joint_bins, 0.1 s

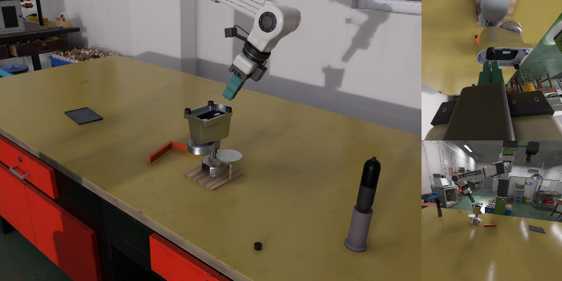R joints 6 80 105 76 -87 -102 -8, 667 -286 1006, -11 47 -88, -97 -24 -1, 6. Torso joints 567. Base. Camera -126 -928 1346, 68 60 -43, 67 -74 2

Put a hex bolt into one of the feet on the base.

132 126 128 121 129 128 131 0 128 128 128 128
